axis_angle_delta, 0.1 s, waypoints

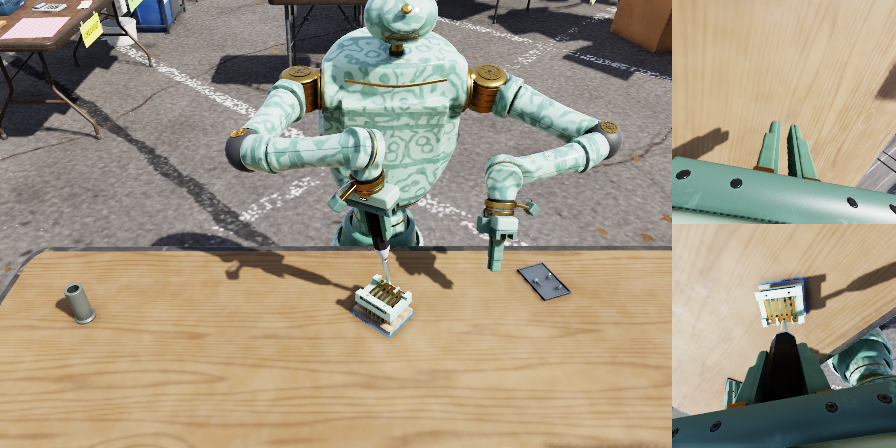R 522 -67 999, -3 20 -98, -60 -79 -14, 33. L 503 209 875, 46 -5 -88, 89 4 46, 10. Base. Camera 1357 -170 1695, -78 1 -63, 2 100 0

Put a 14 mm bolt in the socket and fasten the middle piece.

right position: 0.0 0.0 0.1; rotation: 0.94 -0.28 -0.18 1.0; gripper: 0.0
left position: -0.8 4.5 -1.8; rotation: -0.37 0.25 0.90 37.7
base: 0.0 0.1 0.0
